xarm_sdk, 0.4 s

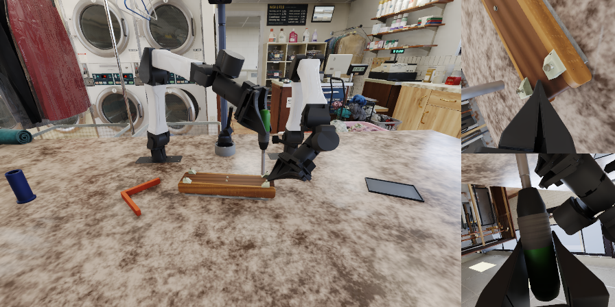R 369 109 986, 53 74 -42, -81 59 1, 33. L 348 139 821, 26 -69 -68, -25 63 -74, 0. Camera 922 -11 1167, -91 4 -41, 5 100 -1
right.set_servo_cartesian([369.1, 109.1, 986.5, 178.0, 65.3, -128.0])
right.set_gripper_position(370)
left.set_servo_cartesian([348.3, 138.9, 820.9, -132.6, -0.6, -158.8])
left.set_gripper_position(0)

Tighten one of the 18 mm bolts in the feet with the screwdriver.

right.set_servo_cartesian([330.8, 56.9, 1018.4, 179.1, 65.5, -127.0])
right.set_gripper_position(257)
